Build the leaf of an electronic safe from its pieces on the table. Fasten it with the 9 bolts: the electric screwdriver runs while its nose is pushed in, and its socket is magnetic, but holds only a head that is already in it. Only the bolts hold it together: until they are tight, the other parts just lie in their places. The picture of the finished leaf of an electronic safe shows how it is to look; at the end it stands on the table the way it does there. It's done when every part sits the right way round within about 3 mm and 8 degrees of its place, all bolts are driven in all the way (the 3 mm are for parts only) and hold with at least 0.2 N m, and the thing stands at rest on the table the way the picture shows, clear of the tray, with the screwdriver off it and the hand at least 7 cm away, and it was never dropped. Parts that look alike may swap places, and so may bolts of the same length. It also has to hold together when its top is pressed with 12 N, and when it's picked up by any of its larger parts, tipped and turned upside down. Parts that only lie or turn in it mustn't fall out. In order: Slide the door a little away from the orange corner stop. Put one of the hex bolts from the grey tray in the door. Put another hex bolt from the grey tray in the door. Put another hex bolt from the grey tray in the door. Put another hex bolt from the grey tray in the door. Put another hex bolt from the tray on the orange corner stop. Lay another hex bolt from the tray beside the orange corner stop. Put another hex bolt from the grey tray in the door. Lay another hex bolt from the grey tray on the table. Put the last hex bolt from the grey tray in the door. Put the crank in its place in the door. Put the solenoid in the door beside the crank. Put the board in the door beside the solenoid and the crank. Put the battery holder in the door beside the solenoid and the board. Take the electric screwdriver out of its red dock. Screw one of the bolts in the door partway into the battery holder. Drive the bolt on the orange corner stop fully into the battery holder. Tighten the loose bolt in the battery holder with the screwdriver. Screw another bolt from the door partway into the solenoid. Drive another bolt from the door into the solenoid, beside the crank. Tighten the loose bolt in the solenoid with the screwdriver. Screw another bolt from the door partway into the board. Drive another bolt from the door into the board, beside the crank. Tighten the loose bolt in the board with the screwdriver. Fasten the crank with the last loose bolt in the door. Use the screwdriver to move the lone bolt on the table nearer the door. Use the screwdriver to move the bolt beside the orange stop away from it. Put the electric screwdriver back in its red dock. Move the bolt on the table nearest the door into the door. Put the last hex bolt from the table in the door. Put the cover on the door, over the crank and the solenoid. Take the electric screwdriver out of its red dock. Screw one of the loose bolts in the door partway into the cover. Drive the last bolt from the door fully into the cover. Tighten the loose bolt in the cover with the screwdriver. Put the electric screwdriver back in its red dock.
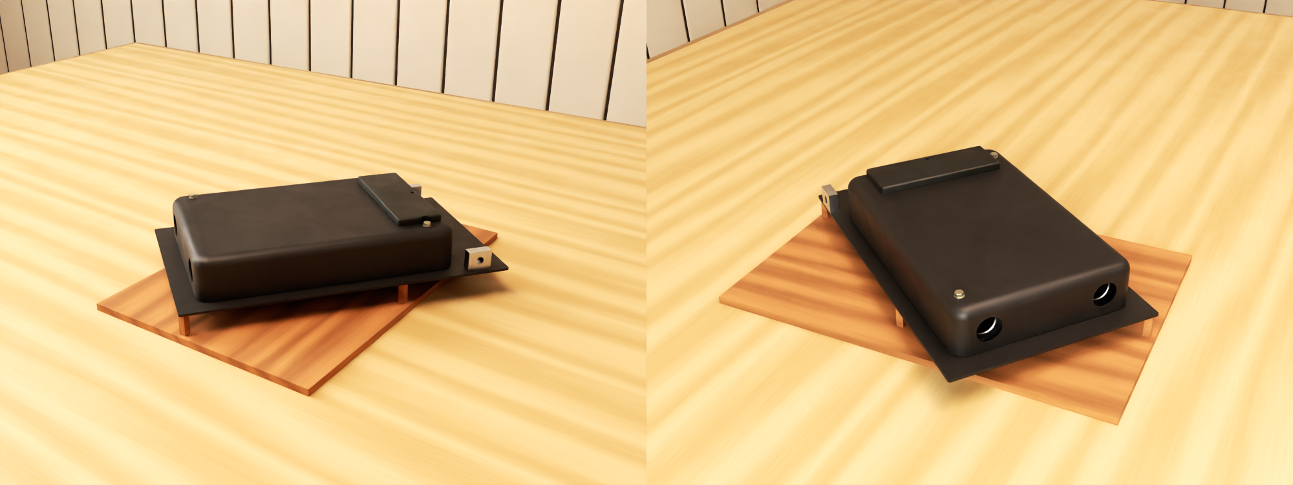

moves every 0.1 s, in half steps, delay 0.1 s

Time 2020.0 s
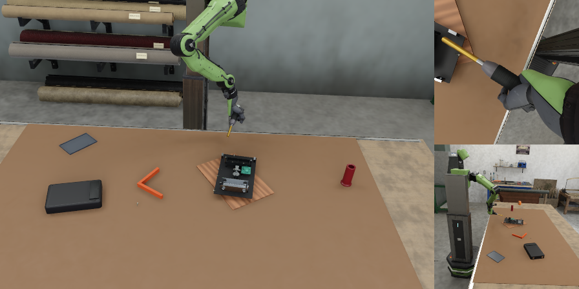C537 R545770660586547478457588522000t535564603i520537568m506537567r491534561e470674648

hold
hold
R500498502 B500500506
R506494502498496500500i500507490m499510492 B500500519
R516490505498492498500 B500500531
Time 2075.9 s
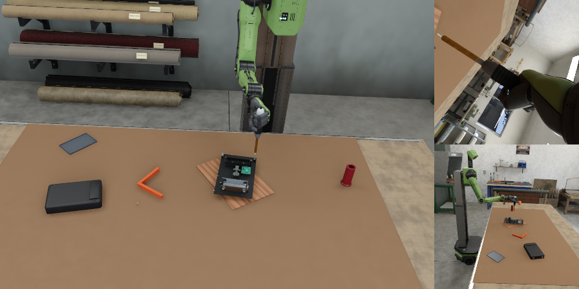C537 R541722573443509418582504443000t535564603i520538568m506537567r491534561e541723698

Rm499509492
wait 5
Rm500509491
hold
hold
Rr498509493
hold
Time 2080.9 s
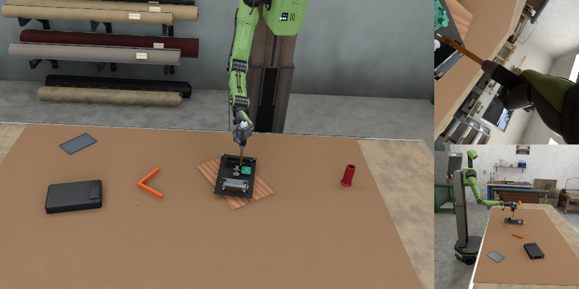C537 R526740577440509420580503440000t535564603i520538568m505537567r491534561e532724702

hold
hold
Ri500507490
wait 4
Ri501507490
hold
hold
hold
Rm500509492
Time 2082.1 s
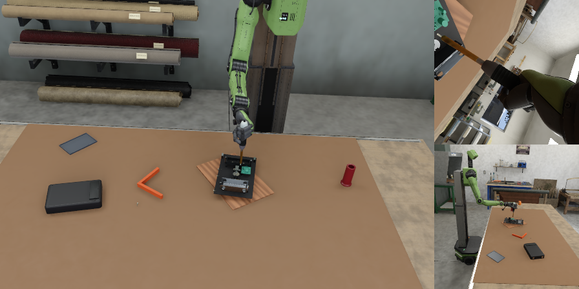C537 R526740577440509420580503440000t535564603i520538568m505537567r491534561e532724702

hold
hold
hold
hold
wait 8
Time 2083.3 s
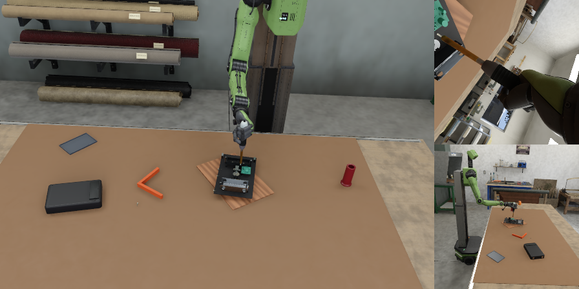C537 R526740577440509420580503440000t535564603i520538568m505537567r491534561e532724702

Ri501507490
hold
hold
hold
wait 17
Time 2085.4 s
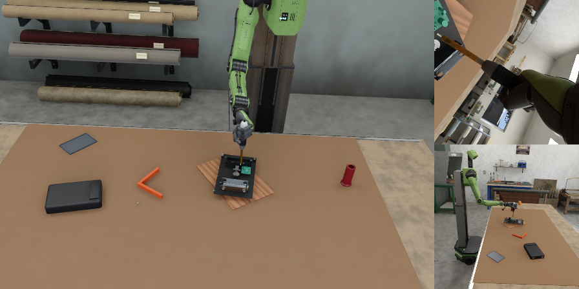C537 R526740577440509420580503440000t535564603i520538568m506537567r491534561e532724702

hold
hold
hold
hold
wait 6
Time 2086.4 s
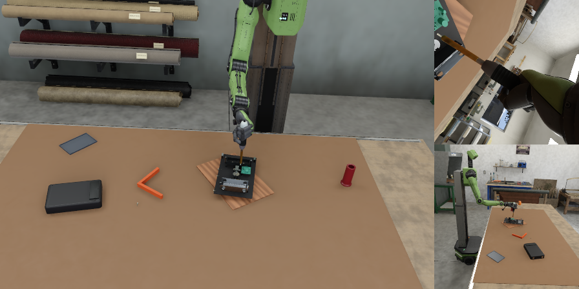C537 R526740577440509420580503440000t535564603i520538568m506537567r491534561e532724702

hold
hold
hold
hold
hold
hold
Rr499510493
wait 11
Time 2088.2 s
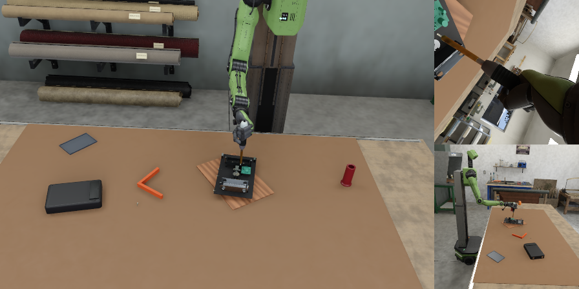C537 R526740577440509420580503440000t535564603i520538568m506537567r490534561e532724702

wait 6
Ri502507491
hold
Rm499509491
hold
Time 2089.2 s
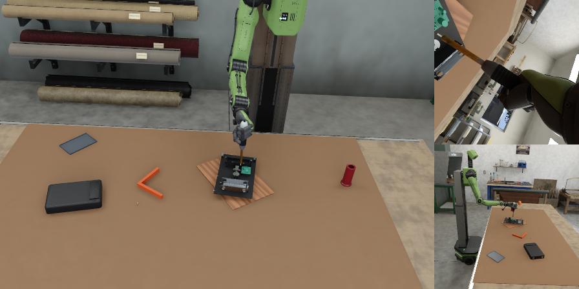C537 R526740577440509420580503440000t535564603i521538568m505537567r491534561e532724702

Ri501507490
Rm500509491
hold
Ri500507490
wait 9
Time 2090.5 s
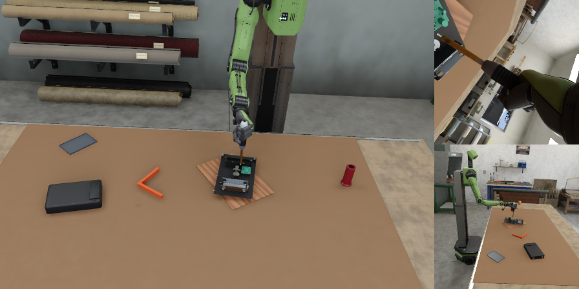C537 R526740577440509420580503440000t535564603i520538568m505537567r490535561e532724702

Ri501507490
hold
Rm501509491
hold
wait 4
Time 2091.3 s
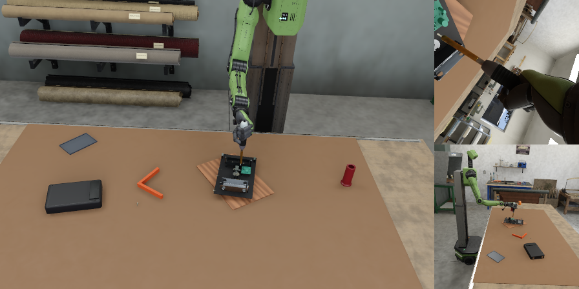C537 R526740577440509420580503440000t535564603i520538568m506537567r491534561e532724702

Rm499509492
hold
hold
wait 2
Rm500509491r499509492
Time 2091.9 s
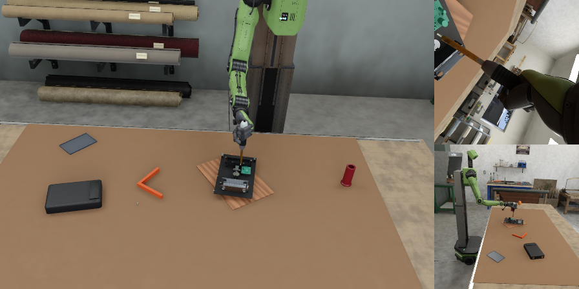C537 R526740577440509420580503440000t535564603i520538568m505537567r490535561e532724702

hold
hold
hold
hold
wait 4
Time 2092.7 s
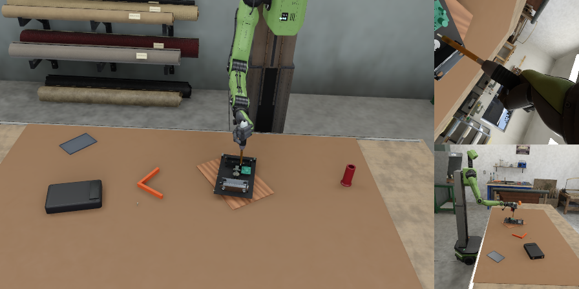C537 R526740577440509420580503440000t535564603i520538568m505537567r490534561e532724702

hold
Rr499510493
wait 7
Rm501509492
hold
hold
hold
Rm500509492
hold
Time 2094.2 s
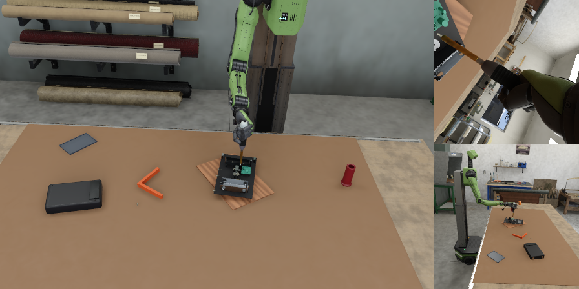C537 R526740577440509420580503440000t535564603i520538568m506537567r490534561e532724702

hold
hold
Rm499509491
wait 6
Ri501507489
hold
hold
Rm500509492
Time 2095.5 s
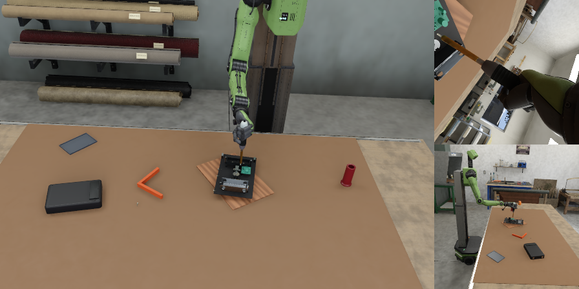C537 R526740577440509420580503440000t535564603i520538568m505537567r490534561e532724702

hold
hold
hold
hold
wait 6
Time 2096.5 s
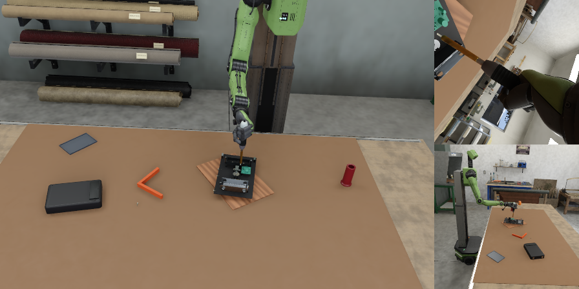C537 R526740577440509420580503440000t535564603i520538568m505537567r490534561e532724702

Ri500507490m501509492
hold
hold
Ri501507490
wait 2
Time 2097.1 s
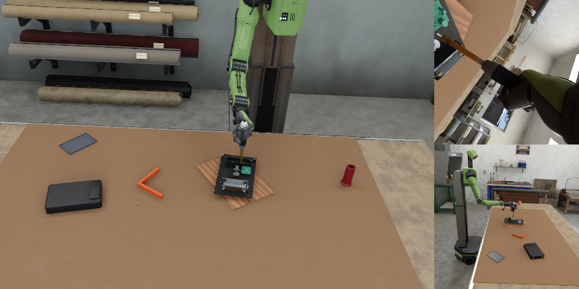C537 R526740577440509420580503440000t535564603i520538568m506537567r490534561e532724702

Rm500509492
hold
hold
Rm499509491r500510493
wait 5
Rr499509493
hold
hold
Rm500509492
hold
hold
hold
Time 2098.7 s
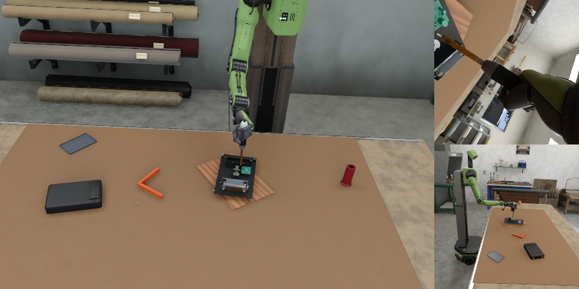C537 R526740577440509420580503440000t535564603i520538568m505537567r491534561e532724702

hold
Rr499509493
hold
hold
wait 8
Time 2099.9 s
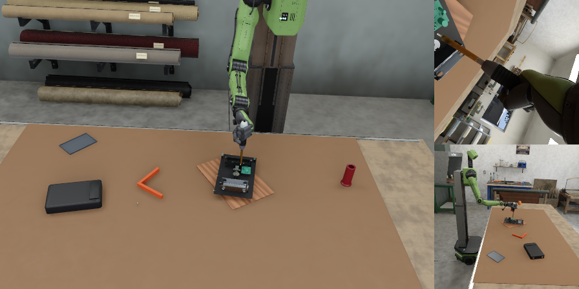C537 R526740577440509420580503440000t535564603i520538568m505537567r491534561e532724702

hold
Rm501509492
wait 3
Rr498509492
Rm500509491
hold
Ri501507491
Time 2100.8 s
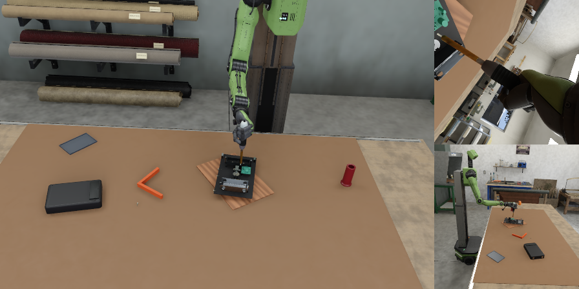C537 R526740577440509420580503440000t535564603i520538568m506537567r490534561e532724702

Rm499509492r499510493
hold
hold
R502504501500500500500r500510493
R502510501500500502500
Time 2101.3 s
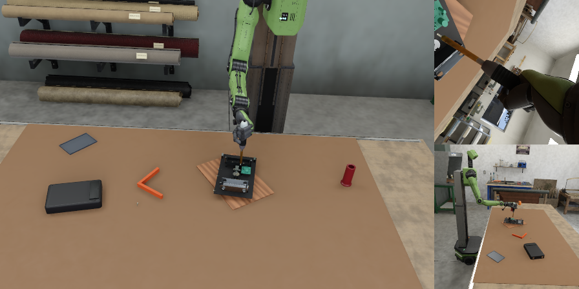C537 R526740577440509420580503440000t535564603i520538568m505537567r490534561e532724702

R502514501
R502514501
R502512501
R502510501
